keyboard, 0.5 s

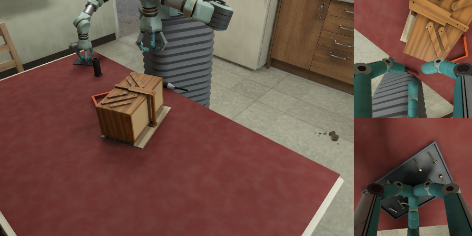R -584 824 1675, -10 99 3, -30 -6 95, 0, tips 0 -7 132, 7 4 133, -6 5 133. L -108 521 1152, 0 100 0, -85 0 -52, 33, tips 0 25 133, 21 -12 133, -21 -12 133. Base. Camera 835, 0 61 79, 100 1 0

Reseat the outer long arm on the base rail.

R> f2 z9 thumb 0 -6 1 index 6 3 1 middle -5 3 1
